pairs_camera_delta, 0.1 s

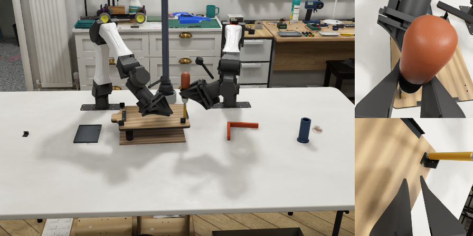R -32 -21 1663, 65 75 9, 60 -43 -68, 17. L 20 -101 1605, -88 38 29, 12 -42 90, 29. Camera 835, 0 -90 -44

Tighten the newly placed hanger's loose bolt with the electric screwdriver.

R: position x=+0 y=+0 z=+0 rotation rx=+0.0 ry=+0.1 rz=+0.0 | L: position x=+0 y=+3 z=+1 rotation rx=+0.6 ry=+0.0 rz=+0.1 grip=-10
